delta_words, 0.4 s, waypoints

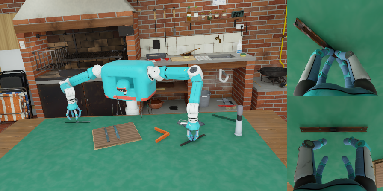R -614 714 1615, 0 100 1, 61 0 -79, 60, tips 0 -36 123, 37 0 123, 0 37 123, -37 0 123. L 268 766 1260, 0 100 1, -52 -1 85, 5, tips 0 8 123, 14 0 123, 0 -10 123, -13 0 123. Base. Camera 1543, -2 33 94, 100 7 0

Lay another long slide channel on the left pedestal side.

R away 1 cw 1 close 1t500500500i500500500m500500500r500500500 L left 20 up 40 away 7 tipaway 0 close 5t500494497i493501497m500507496r506500497 B499500500
